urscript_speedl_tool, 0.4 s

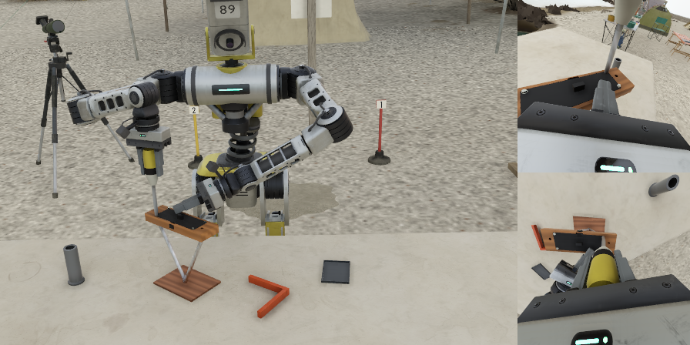R -313 583 1484, -1 100 -1, -93 0 38, 38. L -256 703 1493, -92 29 -25, -26 2 97, 0. Base. Camera 922, -2 38 93, 100 4 0

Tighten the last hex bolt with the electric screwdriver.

speedl(in_tool([-0.001, 0.000, 0.002, 0.00, 0.00, 0.00]), a=5) # right
rq_move(191) # right
speedl(in_tool([0.000, 0.000, 0.000, 0.00, 0.00, 0.00]), a=5) # left
rq_move(255) # left
set_base([0.000, 0.000, 0.000])
